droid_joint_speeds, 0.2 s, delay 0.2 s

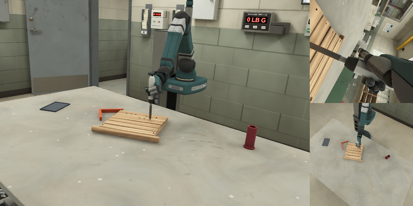R joints 76 28 119 -45 -73, 194 -625 160, -37 -86 -35, 90 -43 10, 0, tips 65 96 79, 21 32 68, 4 34 61. Torso joints 508. Base. Camera 977 -1580 501, -57 77 -29, 79 60 6

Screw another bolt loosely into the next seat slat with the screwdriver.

[0.01, -0.03, -0.01, 0.04, 0.00, 1.00, 0.000, 0.000, 0.000, 0.000, 0.000, 0.000, 0.000, 0.000, 0.000, 0.000, 0.000, 0.000, 0.00]
